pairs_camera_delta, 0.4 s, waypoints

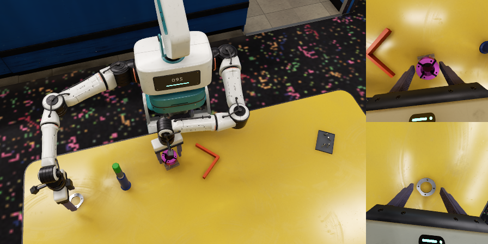R -491 339 1410, 5 55 84, -28 -79 54, 90. L -61 163 1473, 4 54 84, -92 34 -17, 83. Base. Camera 1379, -5 -54 -84

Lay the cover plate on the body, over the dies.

R: position x=+0 y=+1 z=+2 rotation rx=+0.1 ry=+0.0 rz=+0.0 | L: position x=-2 y=+0 z=+2 rotation rx=-1.7 ry=-18.8 rz=-29.0 | base forward=+0 left=+0 turn_left=+0.0
